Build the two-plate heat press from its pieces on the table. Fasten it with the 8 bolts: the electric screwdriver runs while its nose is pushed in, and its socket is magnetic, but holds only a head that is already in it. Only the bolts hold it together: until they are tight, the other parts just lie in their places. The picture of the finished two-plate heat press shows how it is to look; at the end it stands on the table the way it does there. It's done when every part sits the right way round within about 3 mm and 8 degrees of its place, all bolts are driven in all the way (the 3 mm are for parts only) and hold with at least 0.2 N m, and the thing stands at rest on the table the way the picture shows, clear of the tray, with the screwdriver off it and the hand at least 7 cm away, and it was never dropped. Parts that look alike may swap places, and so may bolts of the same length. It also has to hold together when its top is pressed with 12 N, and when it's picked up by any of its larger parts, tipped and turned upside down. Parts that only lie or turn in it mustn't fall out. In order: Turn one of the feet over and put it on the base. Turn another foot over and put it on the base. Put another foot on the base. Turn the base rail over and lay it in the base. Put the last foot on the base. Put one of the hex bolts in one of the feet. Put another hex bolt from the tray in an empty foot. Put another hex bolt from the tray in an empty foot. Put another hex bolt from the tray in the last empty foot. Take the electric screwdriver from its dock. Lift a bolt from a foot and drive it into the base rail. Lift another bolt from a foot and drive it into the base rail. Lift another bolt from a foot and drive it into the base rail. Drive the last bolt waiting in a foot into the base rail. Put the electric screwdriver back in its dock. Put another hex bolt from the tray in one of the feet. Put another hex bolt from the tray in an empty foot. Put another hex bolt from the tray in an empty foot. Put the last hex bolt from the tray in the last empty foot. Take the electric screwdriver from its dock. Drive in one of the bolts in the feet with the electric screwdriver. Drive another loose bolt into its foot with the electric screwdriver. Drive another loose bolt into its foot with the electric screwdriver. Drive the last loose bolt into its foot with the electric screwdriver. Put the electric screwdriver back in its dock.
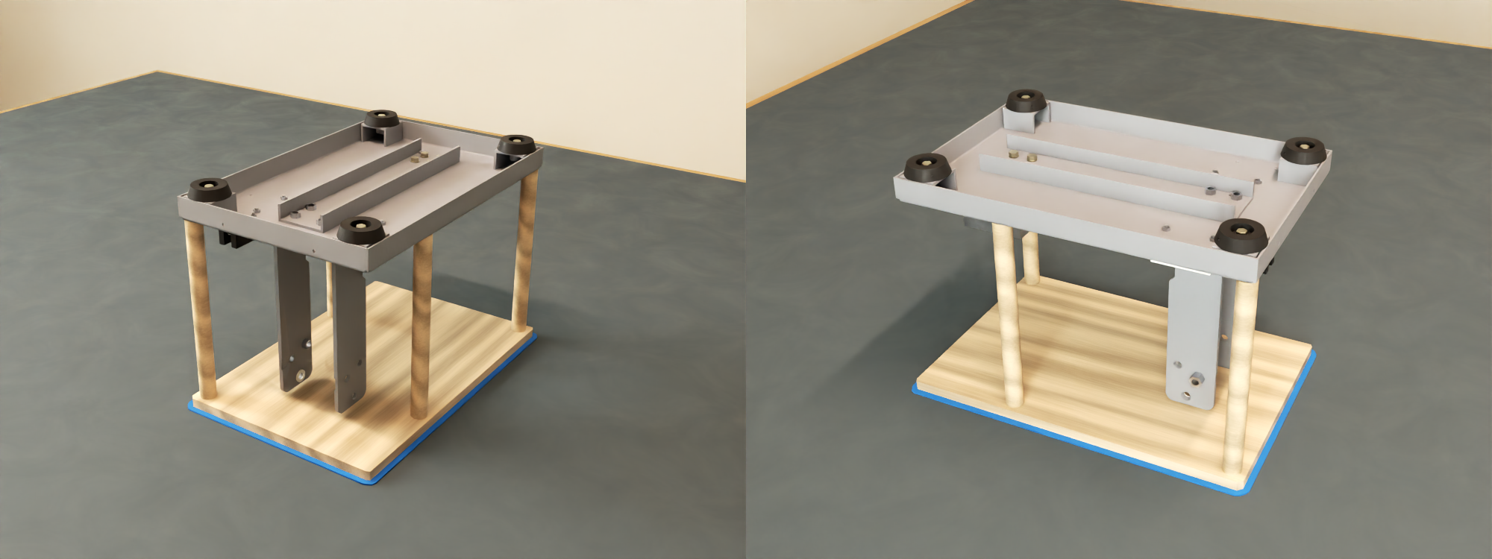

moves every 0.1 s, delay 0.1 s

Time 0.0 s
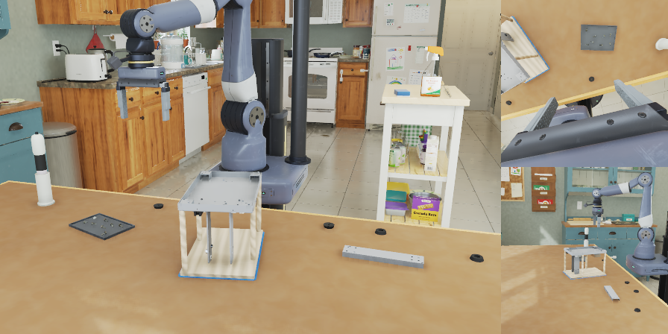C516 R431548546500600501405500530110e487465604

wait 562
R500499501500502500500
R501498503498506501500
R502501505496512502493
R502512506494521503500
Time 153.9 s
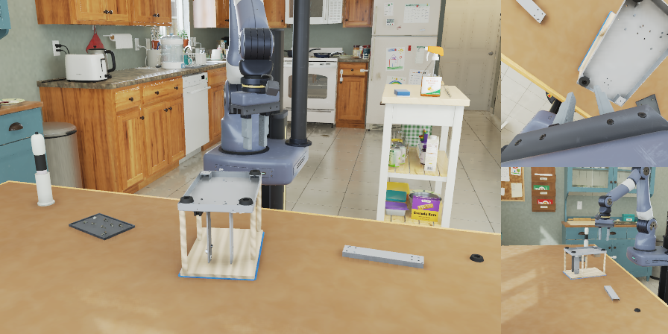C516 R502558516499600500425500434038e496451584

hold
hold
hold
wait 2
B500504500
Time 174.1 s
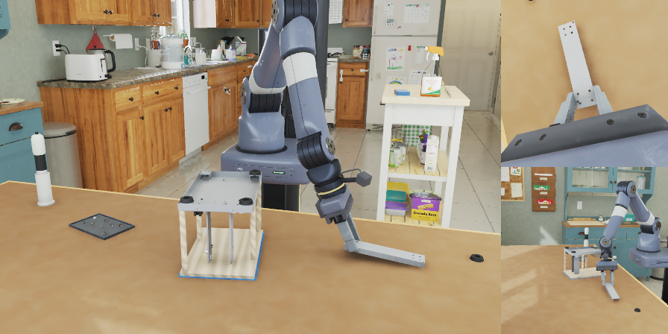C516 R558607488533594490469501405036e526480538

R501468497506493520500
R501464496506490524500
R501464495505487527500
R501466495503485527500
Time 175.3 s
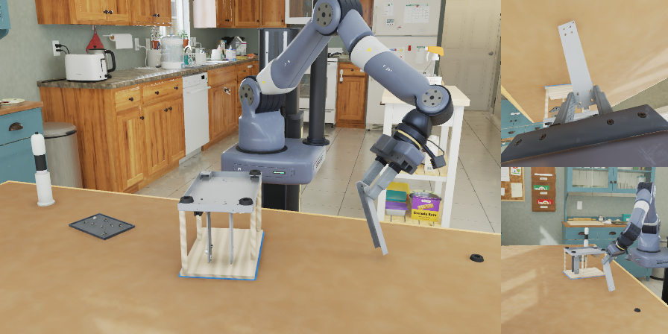C516 R560576481433571476533500406036e554485548

R501499495490487525500
R501502494488489526500
R502505494489492522500
R502507496490495518500
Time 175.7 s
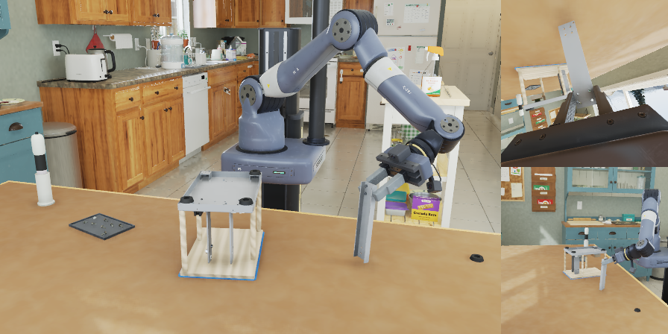C516 R561577478419538456548500412036e564496548

R500506498493498512500
R500503499496499507500
R499500499498500503500
hold
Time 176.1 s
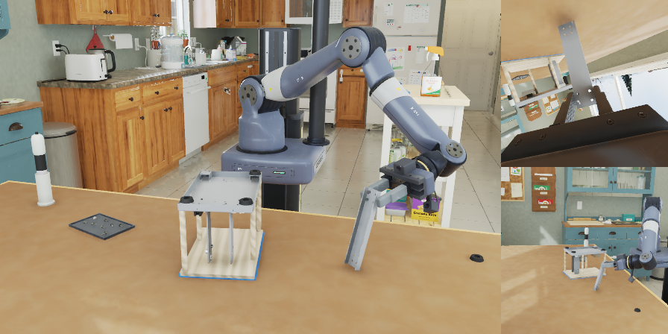C516 R561579477416524452550500413036e568504547

hold
hold
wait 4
R503501503500500500508
R511505508501500499500
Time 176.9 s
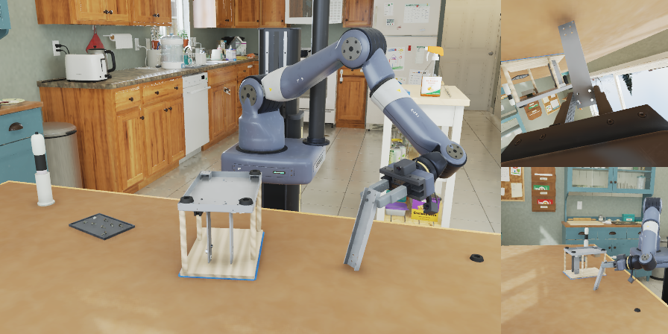C516 R562579477416524452549500413036e568504547

R520509513503500494500
R527514517507500487500
R529519517512499480500
R527522516514500475500
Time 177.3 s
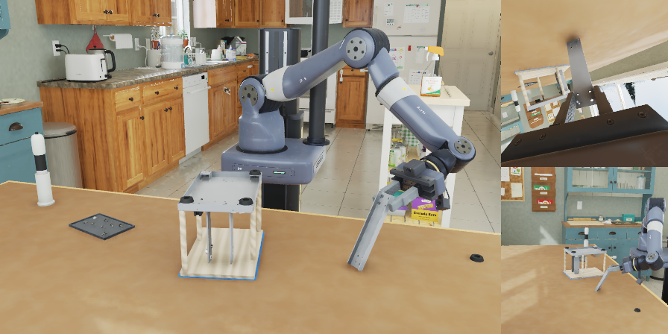C516 R572585483422542455550500413036e571502551

R525523515515500473500
R521523512516500473500
R518523511516500472500
R515523510515500472500
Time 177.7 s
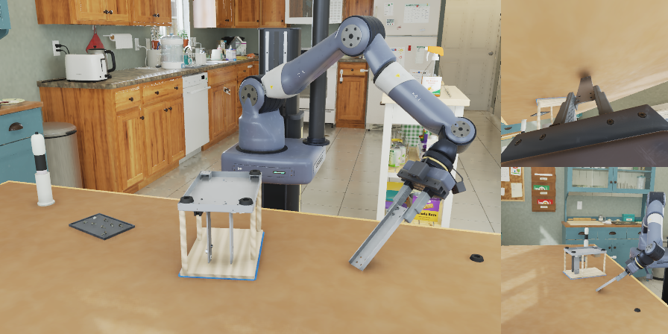C516 R582595489446578469550500413036e566494551

R513525508516500473500
R511527507516500473500
R509528507515500474500
R507526505512500478500
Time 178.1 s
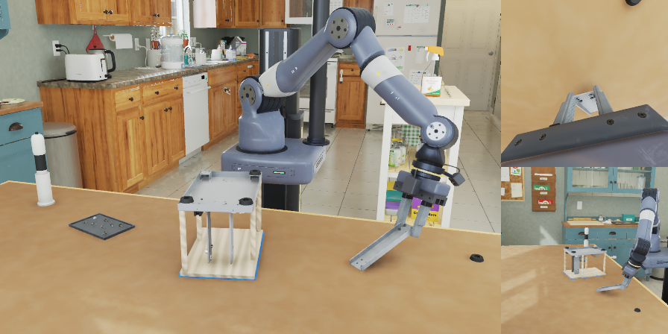C516 R588606492480597489550501413036e558492546

R504524503509500483500
R501517502506500489500
R499509501504500494500
R499506501502500497500
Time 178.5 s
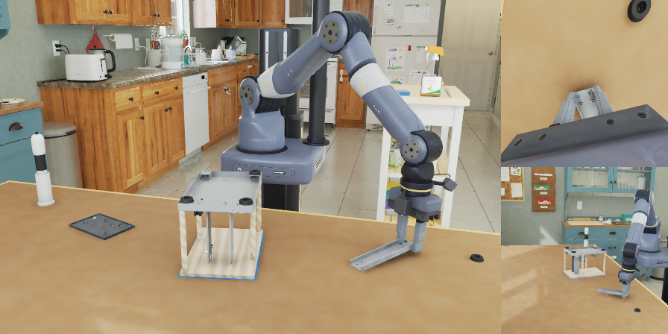C516 R590615493499600500550500414036e555495541

R499504501501500498515
R499501501501500499514
hold
hold
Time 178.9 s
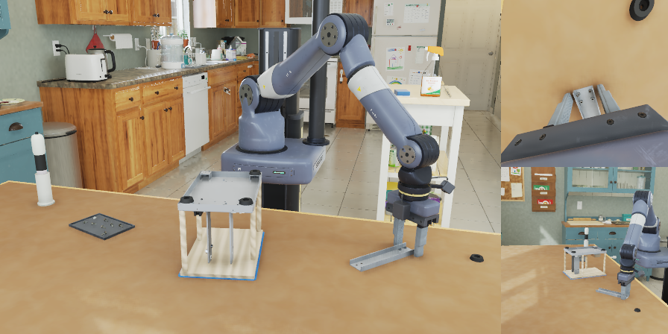C516 R589615493500600501550501414050e555495540

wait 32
R499499501
R493499498
R485499493499500500503
R479499490
R477499488500500500495
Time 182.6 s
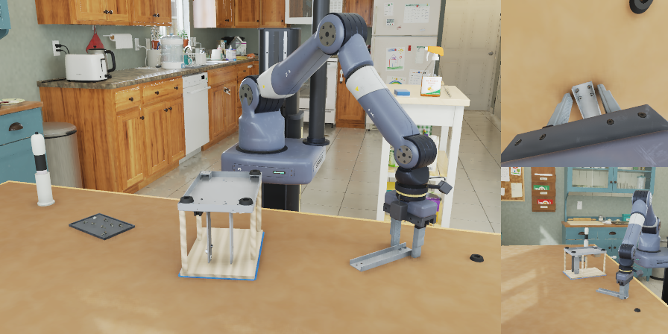C516 R584615491500600500550500414053e552495539

R477499487
R479499488
R483499491
R489498494
